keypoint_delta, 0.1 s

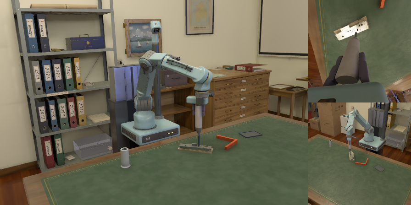R 229 394 1324, 0 100 1, 88 0 -48, 37. Base. Camera 608, -1 24 97, 100 4 0

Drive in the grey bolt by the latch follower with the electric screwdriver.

R500500500508500495490501505 B500500500
